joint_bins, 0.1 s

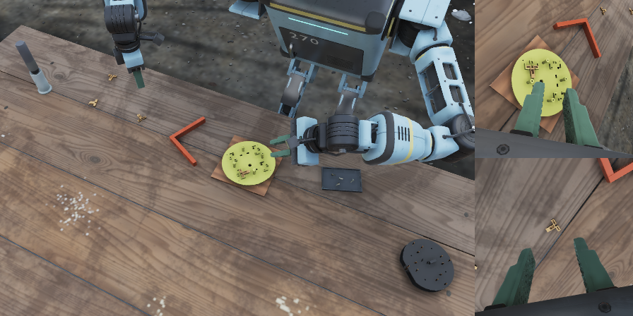R joints 130 78 -90 108 -85 98 -106, 448 -441 180, 0 0 -100, 68 73 0, 44. L joints 101 36 -64 103 100 -65 5, 515 29 182, 0 -73 -68, -82 -39 42, 22. Torso joints 355. Base. Camera 1140 252 1068, -51 -27 -82, -44 90 -3

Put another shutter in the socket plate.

122 131 127 118 124 122 125 102 121 133 137 129 138 132 115 51 128 128 128 128
